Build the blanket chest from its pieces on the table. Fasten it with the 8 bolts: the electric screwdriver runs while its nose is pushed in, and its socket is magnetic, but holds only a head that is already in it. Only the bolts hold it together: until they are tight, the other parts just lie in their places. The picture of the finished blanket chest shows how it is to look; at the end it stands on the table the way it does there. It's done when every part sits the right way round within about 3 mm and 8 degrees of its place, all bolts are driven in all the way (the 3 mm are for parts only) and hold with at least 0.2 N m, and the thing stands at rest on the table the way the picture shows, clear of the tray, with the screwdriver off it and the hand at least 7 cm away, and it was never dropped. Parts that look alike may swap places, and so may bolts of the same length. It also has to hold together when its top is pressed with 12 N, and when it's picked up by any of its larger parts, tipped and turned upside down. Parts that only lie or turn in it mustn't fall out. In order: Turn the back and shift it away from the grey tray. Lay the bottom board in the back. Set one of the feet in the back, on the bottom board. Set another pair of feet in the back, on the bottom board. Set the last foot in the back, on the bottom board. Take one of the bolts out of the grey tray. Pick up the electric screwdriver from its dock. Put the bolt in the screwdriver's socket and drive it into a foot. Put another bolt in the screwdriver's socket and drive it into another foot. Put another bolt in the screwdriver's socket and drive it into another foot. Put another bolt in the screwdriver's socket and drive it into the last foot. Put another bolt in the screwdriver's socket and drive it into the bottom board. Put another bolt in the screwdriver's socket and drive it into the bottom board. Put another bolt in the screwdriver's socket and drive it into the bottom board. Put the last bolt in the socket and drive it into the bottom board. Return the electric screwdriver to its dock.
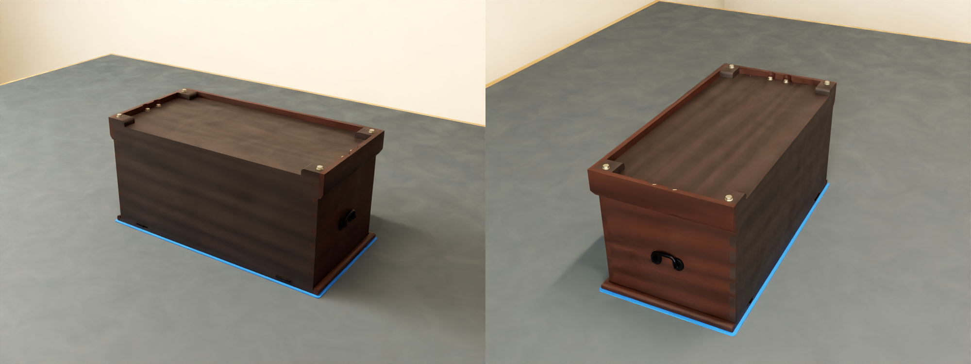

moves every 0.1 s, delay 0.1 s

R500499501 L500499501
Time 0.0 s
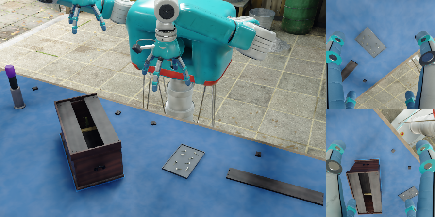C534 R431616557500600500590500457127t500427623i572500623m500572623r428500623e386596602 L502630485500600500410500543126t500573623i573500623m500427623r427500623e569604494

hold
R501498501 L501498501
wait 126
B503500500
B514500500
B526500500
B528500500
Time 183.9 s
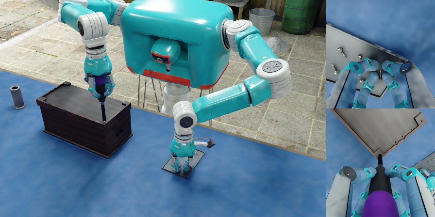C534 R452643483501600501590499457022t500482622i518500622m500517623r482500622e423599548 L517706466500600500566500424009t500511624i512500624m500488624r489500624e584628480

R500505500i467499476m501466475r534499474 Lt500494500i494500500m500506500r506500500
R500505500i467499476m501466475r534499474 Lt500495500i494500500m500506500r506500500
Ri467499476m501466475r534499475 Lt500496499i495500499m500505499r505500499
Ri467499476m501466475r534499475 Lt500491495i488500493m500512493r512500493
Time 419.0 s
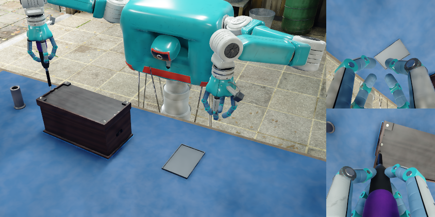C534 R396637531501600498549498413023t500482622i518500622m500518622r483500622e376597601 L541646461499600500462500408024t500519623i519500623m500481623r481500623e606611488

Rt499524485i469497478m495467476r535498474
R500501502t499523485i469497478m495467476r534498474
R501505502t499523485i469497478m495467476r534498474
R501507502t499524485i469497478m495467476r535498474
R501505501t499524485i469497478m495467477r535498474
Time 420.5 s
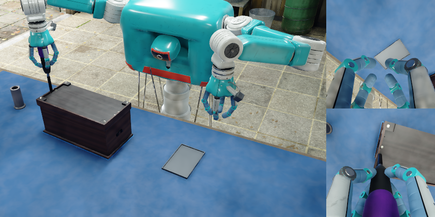C534 R396643532501600498549498413023t500482622i518500622m500518622r483500622e375599602 L541646461499600500462500408024t500519623i519500623m500481623r481500623e606611488

R501499501t499523485i469497478m495467476r535498474e501497501
R501501501t499524485i469497478m495467476r534498474
R501502501t499524485i469497478m495467476r534498474
R500503501t499523485i469497478m495467476r534498474
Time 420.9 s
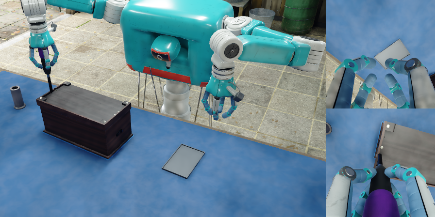C534 R396643531501600498549498413023t500482622i518500622m500518622r483500622e376599602 L541646461499600500462500408024t500519623i519500623m500481623r481500623e606611488

R500505501t499523486i469497478m495467476r534498474
R500506501t499523486i469497478m495467476r534498475
R500506501t499523486i469497478m495467476r534498475
Rt499523486i469497478m495467476r534498475
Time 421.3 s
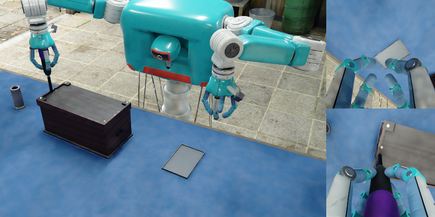C534 R396645531501600498549497413023t500482622i518500622m500518622r483500622e375599602 L541646461499600500462500408024t500519623i519500623m500481623r481500623e606611488

R500505501t499523486i469497478m495467476r533498475
Rt499523486i469497478m495467476r534498475
Rt499523486i469497478m495467476r533498476
Rt499523486i469497478m495467476r533498476
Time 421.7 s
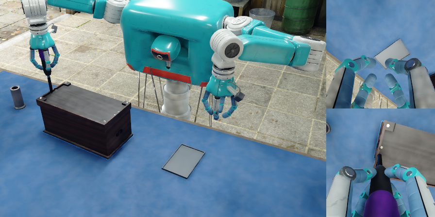C534 R396645531501600497549497413023t500482622i517500622m500518622r483500622e375599602 L541646461499600500462500408024t500519623i519500623m500481623r481500623e606611488

Rt499523486i469498478m495467476r533498476
Rt499523486i469498478m495467476r534498475
R500505501t499523486i469498478m495467476r534498475
Rt499523486i469498478m495467476r533498476
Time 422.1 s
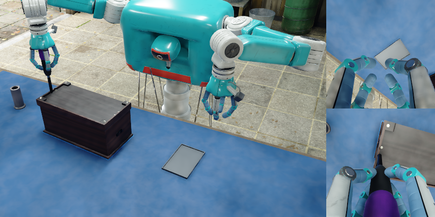C534 R396645531501600498549497413023t500482622i518500622m500518622r483500622e375599602 L541646461499600500462500408024t500519623i519500623m500481623r481500623e606611488

Rt499523486i469498478m495467476r533498476
Rt499523486i469498478m495467476r533498476
Rt499523486i469498478m495467476r534498476
R500505502t499523486i469498478m495467476r534498476
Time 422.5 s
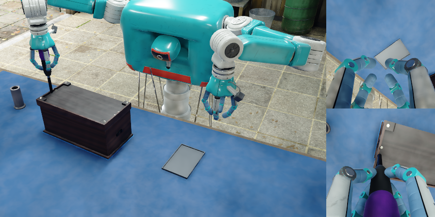C534 R396645531501600498549497413023t500482622i517500622m500518622r483500622e375599602 L541646461499600500462500408024t500519623i519500623m500481623r481500623e606611488

Rt499523486i469498478m495467476r533498476
Rt499523486i469498478m495467476r533498476
R499505501t499523486i469498478m495467476r533498476
Rt499523486i469498478m495467476r533498476
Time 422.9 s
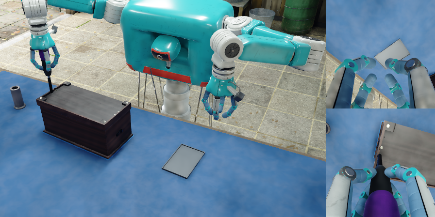C534 R396645531501600498549497413023t500482622i517500622m500518622r483500622e375599602 L541646461499600500462500408024t500519623i519500623m500481623r481500623e606611488

Rt499523486i469498478m495467476r533498476
R500505501t499523486i469498478m495467476r533498476
Rt499523486i469498478m495467476r534498476
R500505501t499523486i469498478m495467476r533498476
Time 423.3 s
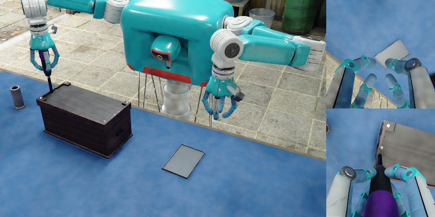C534 R396645531501600498549497413023t500482622i517500622m500518622r483500622e375600602 L541646461499600500462500408024t500519623i519500623m500481623r481500623e606611488

Rt499523486i469498478m495467476r533498476
R500505501t499523486i469498478m495467476r533498476
Rt499523486i469498478m495467476r533498476
Rt499523486i469498478m495467476r533498476
